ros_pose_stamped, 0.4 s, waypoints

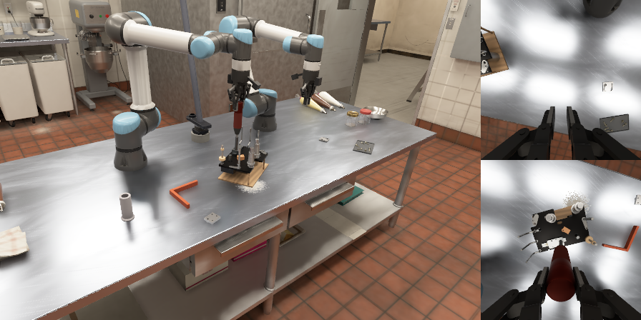R 379 -44 318, -3 0 -100, 26 -97 0, 36. L 416 351 281, -1 0 -100, -26 97 0, 18. Camera 1461 -911 775, -68 56 -46, 62 79 4
right_pose: {position: {x: 0.3789, y: -0.0441, z: 0.3180}, orientation: {x: 0.991, y: 0.131, z: -0.014, w: 0.001}}
right_gripper: {position: 0.0364}
left_pose: {position: {x: 0.4159, y: 0.3515, z: 0.2813}, orientation: {x: 0.131, y: -0.991, z: -0.001, w: 0.003}}
left_gripper: {position: 0.0180}

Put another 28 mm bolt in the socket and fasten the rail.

right_pose: {position: {x: 0.3787, y: -0.0436, z: 0.3075}, orientation: {x: 0.991, y: 0.130, z: -0.014, w: 0.000}}
right_gripper: {position: 0.0004}
left_pose: {position: {x: 0.4158, y: 0.3515, z: 0.2814}, orientation: {x: 0.131, y: -0.991, z: -0.001, w: 0.003}}
left_gripper: {position: 0.0174}
